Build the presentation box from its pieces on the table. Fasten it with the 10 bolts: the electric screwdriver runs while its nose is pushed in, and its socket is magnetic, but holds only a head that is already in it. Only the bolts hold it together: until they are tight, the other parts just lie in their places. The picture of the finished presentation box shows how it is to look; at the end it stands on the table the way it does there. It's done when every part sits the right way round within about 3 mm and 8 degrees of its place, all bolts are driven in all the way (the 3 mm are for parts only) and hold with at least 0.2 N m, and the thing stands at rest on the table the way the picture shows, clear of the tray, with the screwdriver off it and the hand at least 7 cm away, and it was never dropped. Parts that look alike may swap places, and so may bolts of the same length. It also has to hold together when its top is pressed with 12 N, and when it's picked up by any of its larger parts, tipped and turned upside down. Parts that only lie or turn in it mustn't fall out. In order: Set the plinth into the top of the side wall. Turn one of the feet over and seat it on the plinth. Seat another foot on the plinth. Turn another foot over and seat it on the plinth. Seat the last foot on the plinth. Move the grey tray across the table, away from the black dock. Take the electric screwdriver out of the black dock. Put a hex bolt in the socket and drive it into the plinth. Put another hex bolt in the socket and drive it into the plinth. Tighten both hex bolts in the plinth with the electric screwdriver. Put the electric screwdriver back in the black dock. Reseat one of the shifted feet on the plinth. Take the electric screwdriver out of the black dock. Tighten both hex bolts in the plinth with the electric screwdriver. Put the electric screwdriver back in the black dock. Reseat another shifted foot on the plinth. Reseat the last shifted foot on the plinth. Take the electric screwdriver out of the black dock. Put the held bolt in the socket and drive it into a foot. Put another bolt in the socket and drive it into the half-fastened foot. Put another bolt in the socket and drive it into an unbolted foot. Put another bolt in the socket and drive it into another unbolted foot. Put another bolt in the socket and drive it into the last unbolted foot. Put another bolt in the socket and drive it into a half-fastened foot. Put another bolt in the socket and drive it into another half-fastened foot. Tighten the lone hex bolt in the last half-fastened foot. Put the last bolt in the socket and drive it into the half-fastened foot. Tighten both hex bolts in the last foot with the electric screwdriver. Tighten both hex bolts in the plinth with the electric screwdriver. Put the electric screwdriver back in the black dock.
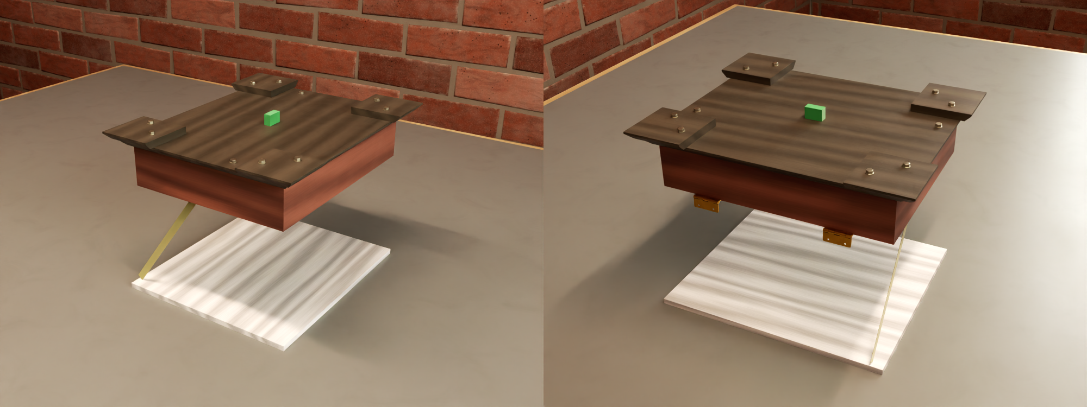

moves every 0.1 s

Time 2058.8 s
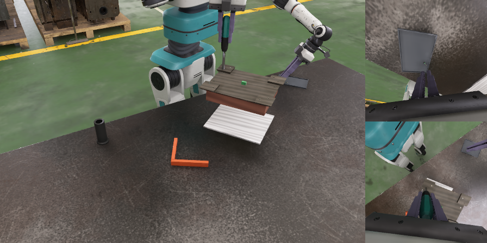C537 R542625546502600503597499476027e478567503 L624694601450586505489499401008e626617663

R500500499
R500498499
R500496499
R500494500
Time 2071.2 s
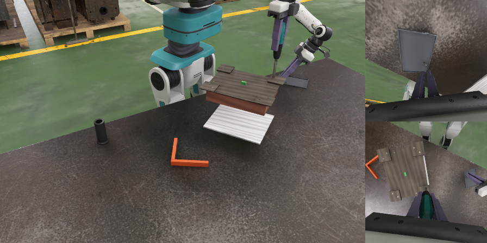C537 R588625529500600499575500567027e515572515 L624694601450586505489499401008e626617663

R501501500500525500500
R502501500500525501500e501496501
R502500500500525501500
R502500501500525500500
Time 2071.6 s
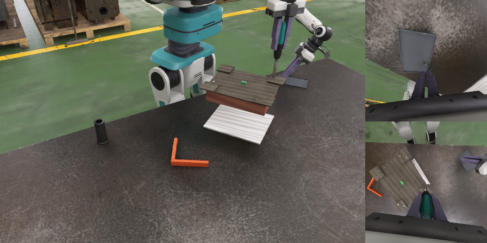C537 R589625529499600499594501534027e516570516 L624694601450586505489499401008e626617663

R502500501500524500500
R501501500500519500500
R500501500500513499500
R500501500500506499500
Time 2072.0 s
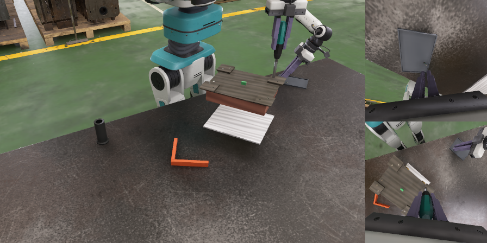C537 R589625529500600499600500509027e516570516 L624694601450586505489499401008e626617663

R500501500
hold
hold
hold
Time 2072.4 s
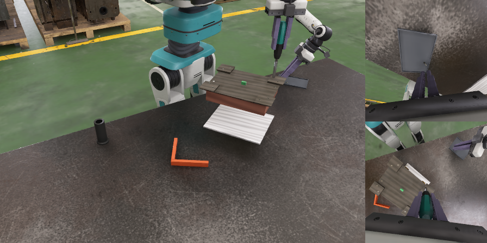C537 R589625529500600499600500508027e516570516 L624694601450586505489499401008e626617663

R500500500
R500499500
R500497500
R500496500
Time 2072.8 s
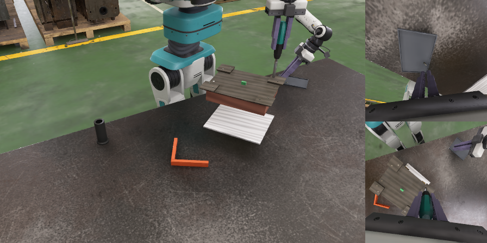C537 R589625529500600500600500509027e516570516 L624694601450586505489499401008e626617663

hold
hold
R501498500
R502500499
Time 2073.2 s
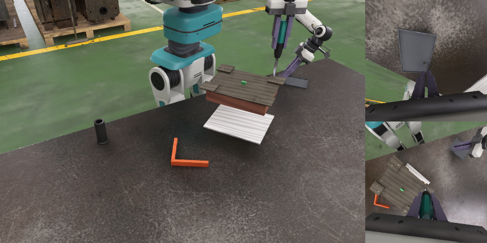C537 R590624529500600500600500509027e516570517 L624694601450586505489499401008e626617663

hold
hold
hold
hold
hold
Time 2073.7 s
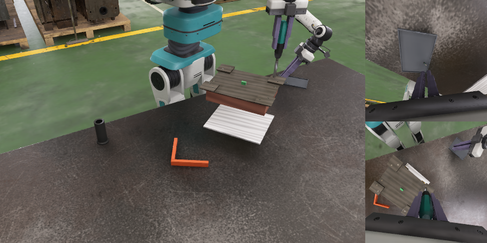C537 R590624528500600499600500509027e516570517 L624694601450586505489499401008e626617663

hold
hold
R500500500
R499502501
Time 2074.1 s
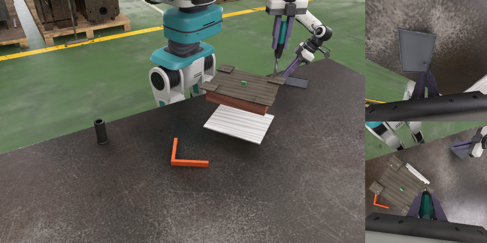C537 R590624529500600499600500509027e516570517 L624694601450586505489499401008e626617663

R499503501500493500500
R499503501500482500500
R498504500501476501500
R498504499501475501500
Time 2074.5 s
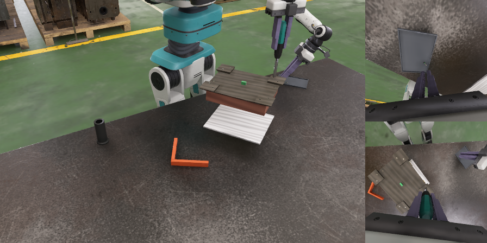C537 R589624529500600499594500535027e516570516 L624694601450586505489499401008e626617663

R497503499500475501500
R497503499500475501500
R498503498500475501500
R498503498500475501500
